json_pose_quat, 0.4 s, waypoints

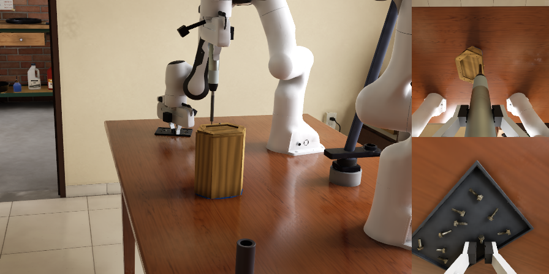R 443 -602 17, 0 0 -100, -46 89 0, 10. L 447 -38 410, 1 0 -100, 0 -100 0, 31. Camera 859 1436 626, -25 -92 -29, -97 25 3
{"right": {"position": [0.443, -0.602, 0.017], "rotation": [0.001, -0.239, 0.971, -0.002], "gripper": 0.010}, "left": {"position": [0.447, -0.038, 0.410], "rotation": [0.001, -1.000, 0.002, -0.004], "gripper": 0.031}}

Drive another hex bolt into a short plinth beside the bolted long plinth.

{"left": {"position": [0.447, -0.037, 0.407], "rotation": [-0.003, -1.000, -0.002, -0.001], "gripper": 0.022}}
